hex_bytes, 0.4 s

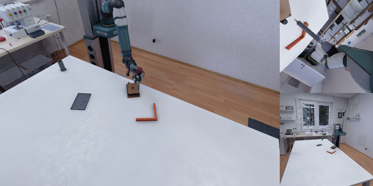R -16 600 695, -24 -1 -97, 97 -9 -24, 0, tips 35 65 102, 20 39 65, 5 40 64. Base. Camera 780, 1 71 70, 100 -2 0

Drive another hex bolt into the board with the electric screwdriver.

85E7FC812800800800FFF800800800800800800800800800800800800
